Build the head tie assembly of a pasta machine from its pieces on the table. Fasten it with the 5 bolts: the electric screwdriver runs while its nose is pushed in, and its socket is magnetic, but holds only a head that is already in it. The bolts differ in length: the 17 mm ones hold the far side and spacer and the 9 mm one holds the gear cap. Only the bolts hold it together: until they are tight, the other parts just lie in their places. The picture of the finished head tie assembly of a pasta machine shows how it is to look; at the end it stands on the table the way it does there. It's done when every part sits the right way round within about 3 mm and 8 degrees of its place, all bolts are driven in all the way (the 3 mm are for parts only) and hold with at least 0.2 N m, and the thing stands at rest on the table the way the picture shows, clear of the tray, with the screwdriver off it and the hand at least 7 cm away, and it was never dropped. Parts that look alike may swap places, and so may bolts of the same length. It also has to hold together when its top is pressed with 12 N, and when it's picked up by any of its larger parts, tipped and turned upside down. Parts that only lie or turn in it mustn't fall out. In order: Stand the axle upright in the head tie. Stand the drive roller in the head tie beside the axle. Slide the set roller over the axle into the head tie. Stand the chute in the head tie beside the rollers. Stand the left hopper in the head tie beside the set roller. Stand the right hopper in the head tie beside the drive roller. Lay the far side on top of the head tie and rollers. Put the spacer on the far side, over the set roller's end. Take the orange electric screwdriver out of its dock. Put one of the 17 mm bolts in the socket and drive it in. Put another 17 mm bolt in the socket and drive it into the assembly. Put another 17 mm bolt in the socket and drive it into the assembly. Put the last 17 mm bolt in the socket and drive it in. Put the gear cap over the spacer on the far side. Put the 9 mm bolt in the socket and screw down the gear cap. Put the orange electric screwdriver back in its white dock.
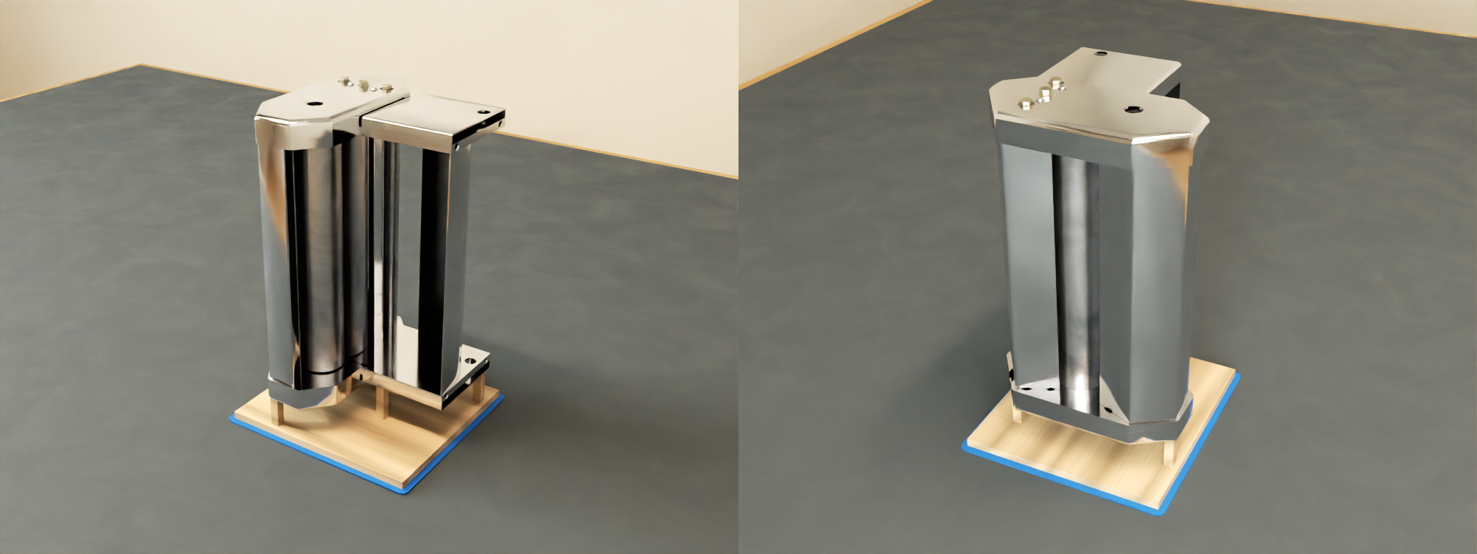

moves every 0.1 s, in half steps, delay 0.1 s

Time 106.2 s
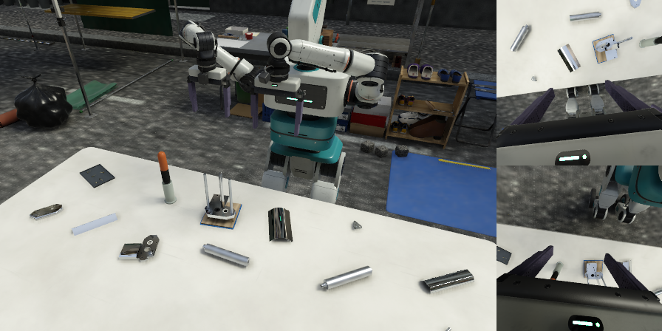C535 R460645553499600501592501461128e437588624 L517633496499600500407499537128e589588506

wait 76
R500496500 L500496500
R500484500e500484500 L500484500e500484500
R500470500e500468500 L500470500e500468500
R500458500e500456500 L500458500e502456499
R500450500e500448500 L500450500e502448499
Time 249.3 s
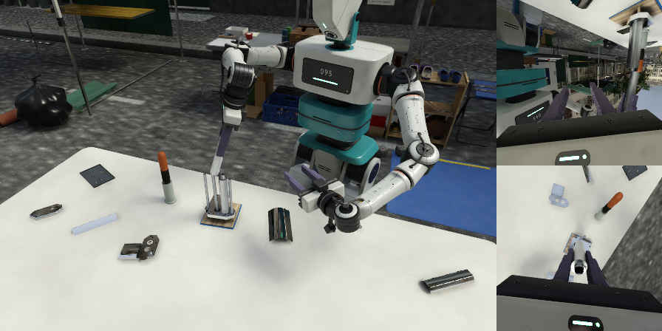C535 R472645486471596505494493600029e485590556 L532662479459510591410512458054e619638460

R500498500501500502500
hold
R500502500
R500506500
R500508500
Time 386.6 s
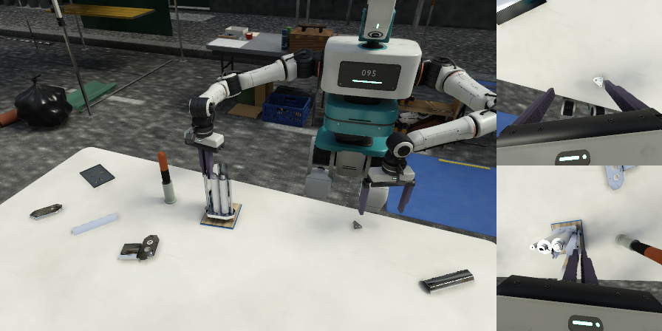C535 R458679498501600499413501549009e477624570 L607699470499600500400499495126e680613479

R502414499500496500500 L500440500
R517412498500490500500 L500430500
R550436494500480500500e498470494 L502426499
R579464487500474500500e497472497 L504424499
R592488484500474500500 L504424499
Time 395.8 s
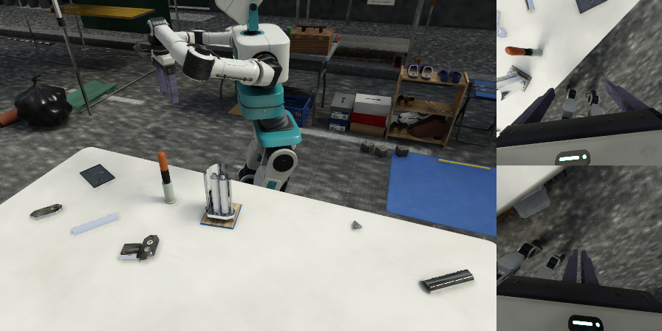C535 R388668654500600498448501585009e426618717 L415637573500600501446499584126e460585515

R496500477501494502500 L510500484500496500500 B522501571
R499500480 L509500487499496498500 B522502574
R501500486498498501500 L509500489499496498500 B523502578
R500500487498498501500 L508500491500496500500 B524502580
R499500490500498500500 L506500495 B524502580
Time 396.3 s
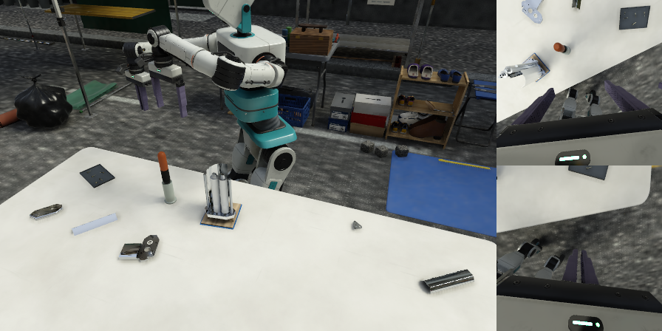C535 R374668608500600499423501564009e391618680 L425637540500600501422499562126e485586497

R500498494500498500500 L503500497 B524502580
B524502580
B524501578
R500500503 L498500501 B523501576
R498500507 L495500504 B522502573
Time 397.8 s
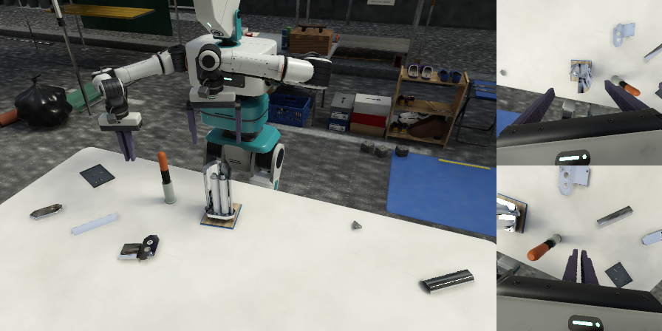C535 R388668509501600499400501504009e356618575 L471637486499600501400499502126e544584492

R481500524500506500500 L474500504498506501500
R481500521500506500500 L476500503500506500500
R485500516500506500500 L481500503500506500500
R492500509 L489500502
hold
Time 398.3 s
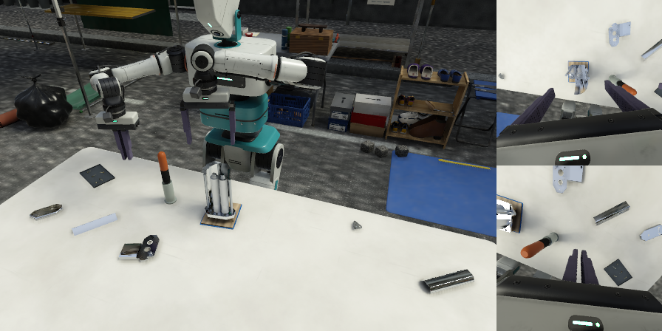C535 R385668512501600499400501508009e353618578 L466638486499600501400499506126e540584492

L500500500
hold
hold
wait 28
R503500497 L504500499 B499500508
R514500485500496500500 L517500498500496500500 B498500525
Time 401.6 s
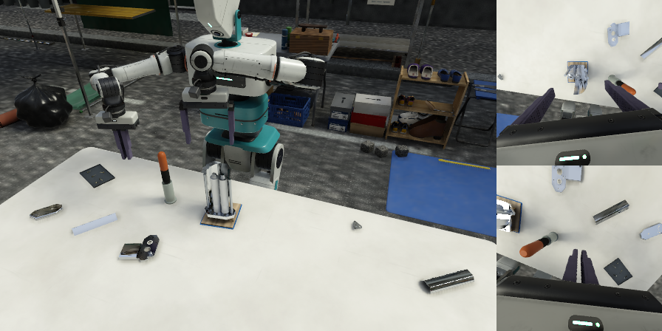C535 R384668513501600499400501508009e353618579 L465638486499600501400499506126e539584492

R531500468500490500500 L539500496500490500500 B497500542
R543498461500488500500 L550500494500488500500 B496500552
R538498467500490500500 L543500497500490500500 B496500553
R518500487 L520500501 B497500546
R491502505498502501500 L493500501500500500500 B498500531
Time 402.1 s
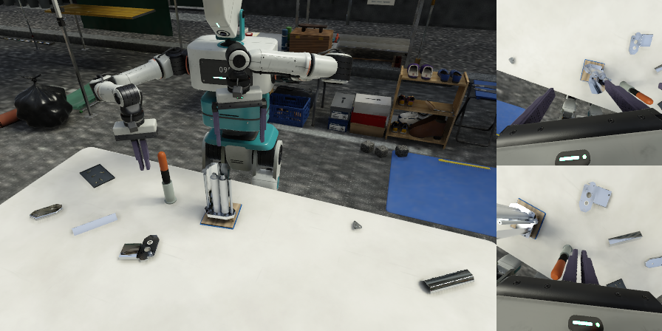C535 R408668493501600499401501485009e364618552 L493638486499600500401499483126e564585505

R467502520498508501500 L466500498500508500500
R452502531499510498500 L449500496502512499500
R455500528500510497500 L452500497502510499500
R475500517502508499500 L475500498500506500500
R495498507 L494500500
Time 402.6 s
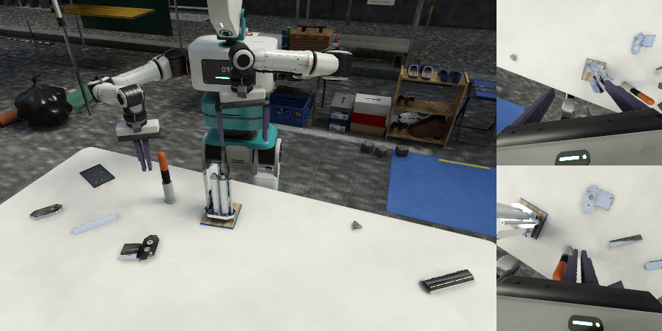C535 R406668495501600499401501486009e361618553 L491638487499600501401499484126e562585508

hold
R498500501
L499500498
hold
L500500500
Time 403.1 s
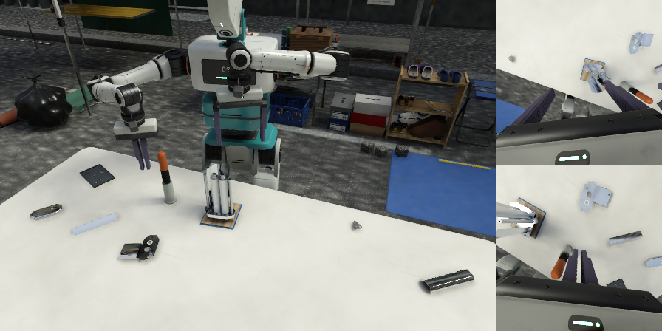C535 R405668496501600499401501487009e360618554 L490638487499600501401499485126e561585507

L500500500
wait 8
R494502500500498500540
R475514493500488500540
R453524485500478500540
R437526483500470500540
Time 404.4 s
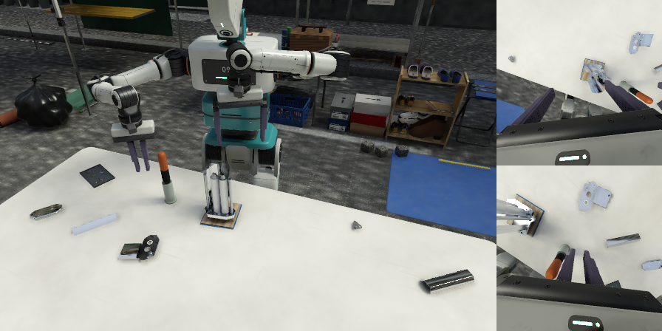C535 R402670495501600499402501481032e360619555 L490638487499600501401499485126e561585507

R430526484500466500540
R432524482500464500540
R435522483498464501540
R439520484498464501530
R439518484498464501500
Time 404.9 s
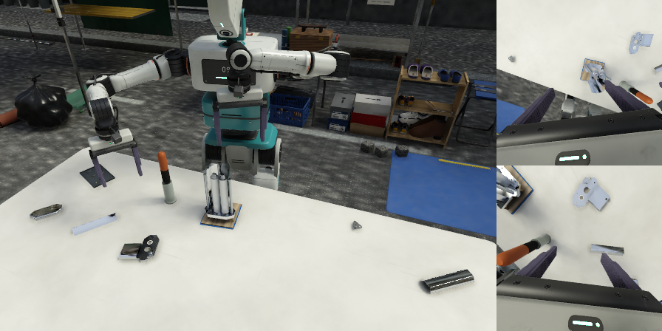C535 R383677490502600500413501450120e357620560 L490638487499600501401499485126e561585507

R440518483498462501500
R445518482500462500500
R446518483500464500500
R447520482498464501500
R449524484500464503500
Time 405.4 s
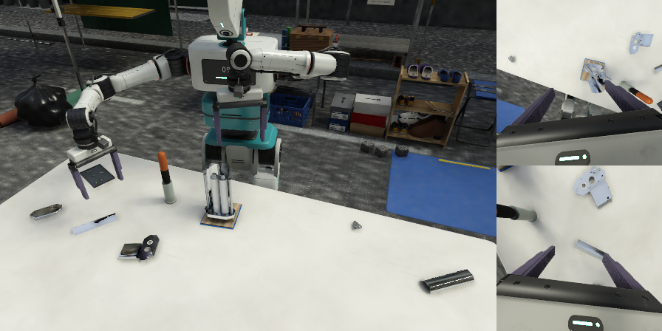C535 R368682485502600501436502423120e357620560 L490638487499600501401499485126e561585507

R450526485500464503500
R453528485498464501500
R460534487498464501500
R467542489498464501500
R474548491500466500500
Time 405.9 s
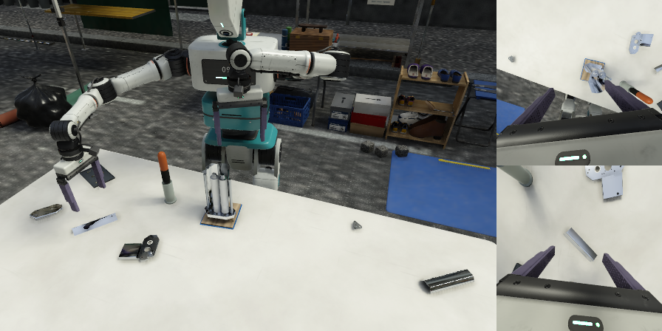C535 R355690481501600501467501406120e359622557 L490638487499600501401499485126e561585507

R485546497500476500500
R493536501498488501500
R498520501
R500506500
hold
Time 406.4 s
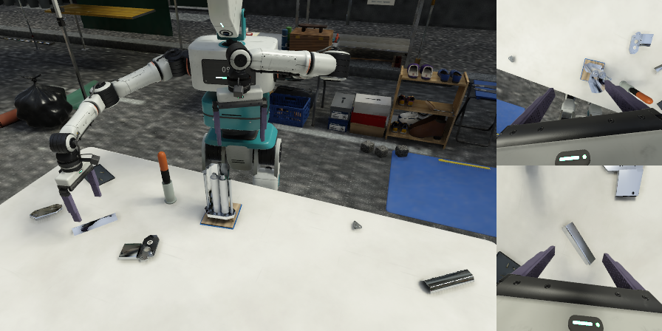C535 R353700481501600501482501402120e360625556 L490638487499600501401499485126e561585507

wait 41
R500502500500500500479
R502514499
R504530499500498500500
R504540499
R500542500
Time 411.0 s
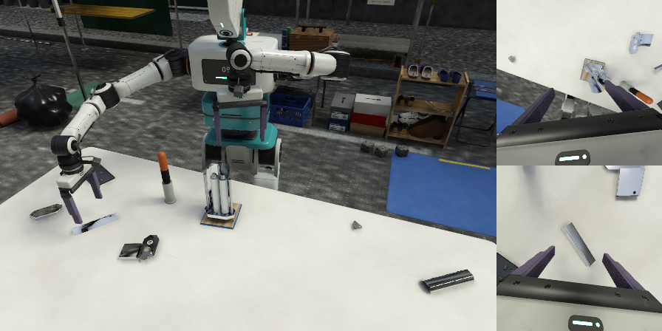C535 R353703480501600501482501402119e361627555 L490638487499600501401499485126e561585507

R500536500
R500528500
R502514499
hold
hold
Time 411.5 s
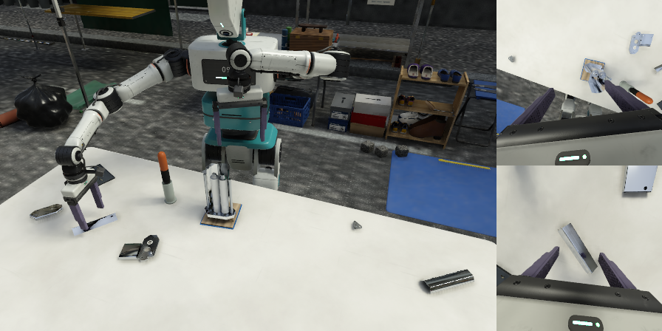C535 R353711480501600501482501402099e363630554 L490638487499600501401499485126e561585507

hold
hold
R500504500
R498518501
R498528501
R498528501
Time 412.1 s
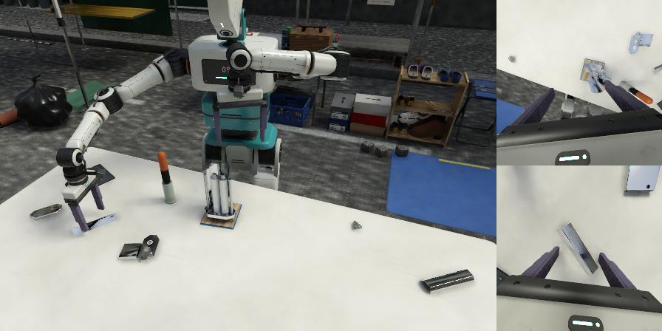C535 R353714481501600501482501402099e363631554 L490638487499600501401499485126e561585507

R498524501
R499518498
R499512498500504500500
R497506500500516500500
R499502498500526500500
